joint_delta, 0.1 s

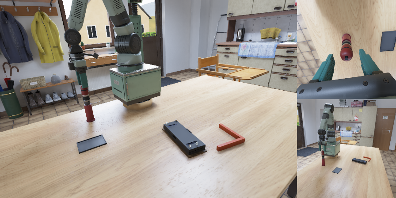R joints 66 17 -22 142 16 23 -13, 21 -320 972, 0 0 -100, 100 1 0, 62. Camera 888 -491 1195, -78 50 -37, 56 82 -6

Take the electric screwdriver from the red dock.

R555556559508561435442488
